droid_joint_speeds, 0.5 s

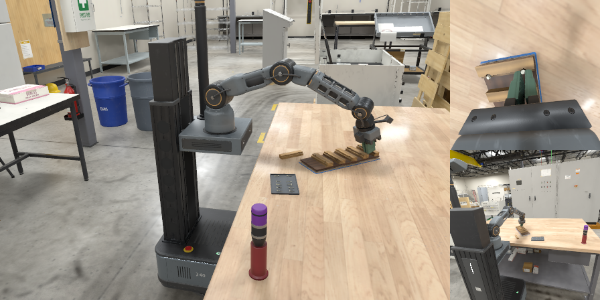R joints 9 62 56 18 50 124, 709 -63 46, 26 20 -94, 59 -81 0, 6. Torso joints 432. Base. Camera 471 -1516 616, -23 89 -38, 97 24 -3

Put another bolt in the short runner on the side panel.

[0.00, 0.02, -0.01, 0.00, -0.01, 0.00, 1.00, 0.000, 0.000, 0.000, 0.000]
